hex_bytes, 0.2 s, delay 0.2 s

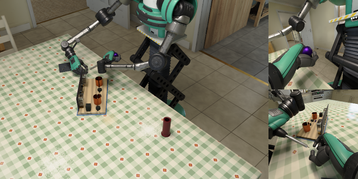R -307 1044 1456, 66 75 4, 6 0 -100, 4, tips 18 33 107, 18 61 108, 6 43 74, -10 41 66, -21 39 60. L -108 982 1500, 48 70 53, 19 50 -84, 0, tips 36 -63 103, 20 -37 69, 5 -35 69, -9 -31 65, -21 -30 64. Base. Camera 1069, 0 63 77, 100 1 0

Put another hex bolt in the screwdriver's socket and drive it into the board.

8B887C7DA7856CA960F6780080080080080080080080080080080080080080080085780B68295C87D6D0FFF800800800800800800800800800800800800800800800800800800
